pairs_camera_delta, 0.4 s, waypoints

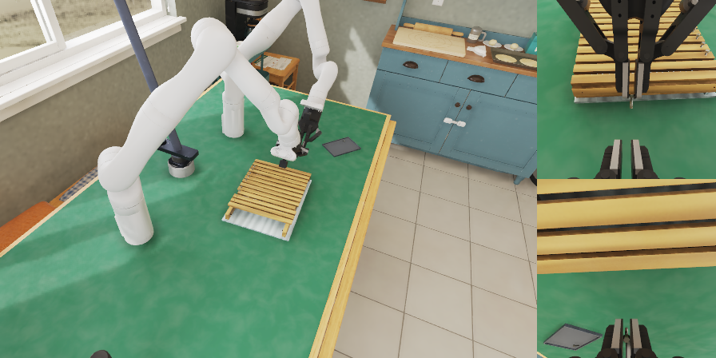R 99 -99 1286, 18 28 94, -92 -30 26, 6. L 136 -143 1349, -31 95 3, -92 -31 24, 8. Camera 889, 5 -74 -67

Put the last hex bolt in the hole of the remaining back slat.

R: position x=-82 y=+41 z=-71 rotation rx=-12.5 ry=-4.7 rz=+1.8 grip=-2 | L: position x=+53 y=-21 z=+33 rotation rx=+19.7 ry=-14.3 rz=-0.3 grip=+1
